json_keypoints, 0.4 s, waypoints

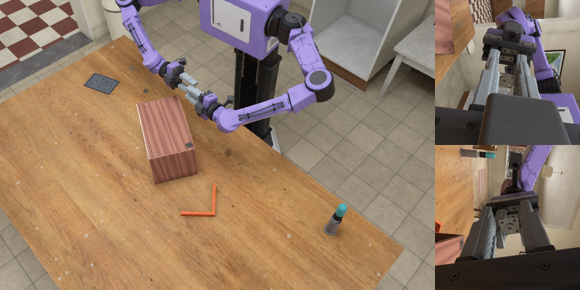R 423 47 1049, 2 100 -3, -26 4 96, 32. L 456 61 1058, -14 -99 -5, -27 -1 96, 23. Base. Camera 1186 779 2122, -46 -37 -81, -62 78 0
{"right": {"points": [420.4, -72.9, 1053.7, 430.2, 46.0, 1024.3, 416.4, 48.1, 1074.7]}, "left": {"points": [472.3, 180.0, 1063.3, 450.0, 61.1, 1078.4, 461.6, 61.4, 1037.1]}, "base": [0.0, 0.0, 0.000]}

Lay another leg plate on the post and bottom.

{"right": {"points": [420.5, -72.8, 1053.8, 429.6, 46.1, 1027.3, 417.4, 48.0, 1072.0]}, "left": {"points": [472.3, 180.0, 1063.4, 450.4, 61.1, 1077.0, 461.1, 61.5, 1038.6]}}
